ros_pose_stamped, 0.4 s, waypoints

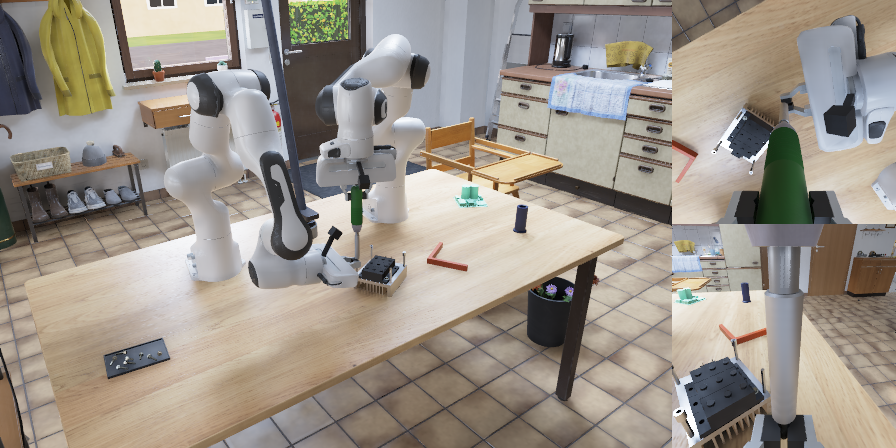R 517 -141 157, 17 98 -13, 98 -18 0, 4. L 519 -131 351, 1 -1 -100, -42 -91 0, 30. Camera 1548 -870 845, -76 50 -41, 56 83 -3
right_pose: {position: {x: 0.5166, y: -0.1411, z: 0.1571}, orientation: {x: -0.576, y: -0.483, z: -0.506, w: 0.423}}
right_gripper: {position: 0.0040}
left_pose: {position: {x: 0.5185, y: -0.1312, z: 0.3508}, orientation: {x: 0.977, y: -0.213, z: 0.005, w: 0.003}}
left_gripper: {position: 0.0303}

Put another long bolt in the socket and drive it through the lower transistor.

right_gripper: {position: 0.0130}
left_pose: {position: {x: 0.5185, y: -0.1312, z: 0.3511}, orientation: {x: 0.977, y: -0.213, z: 0.005, w: 0.002}}
left_gripper: {position: 0.0002}
